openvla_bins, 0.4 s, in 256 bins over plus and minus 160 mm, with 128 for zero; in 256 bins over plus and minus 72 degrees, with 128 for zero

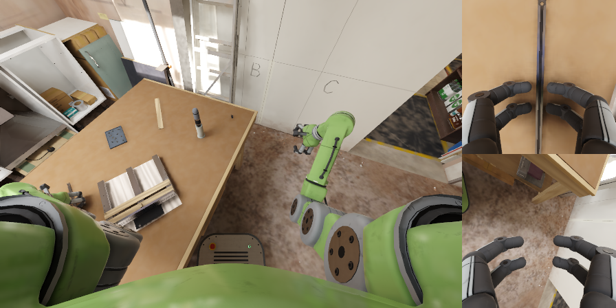R 321 -60 772, -14 14 98, 2 -99 15, 42, tips 18 -29 131, 18 29 131, -18 28 130, -18 -28 130. L -730 243 748, -11 41 90, 77 -54 34, 21, tips 18 18 130, 18 -19 131, -18 -18 131, -18 19 130. Base. Head 0 58. Camera 1525, 0 -53 -85

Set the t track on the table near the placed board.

128 128 128 128 128 128 85 128 128 128 128 128 128 128 128 128 128 128 128 128 127 128 128 128 128 17 128 123 128 128 134 129 128 135 128 128 122 128 128 128 128 128 128
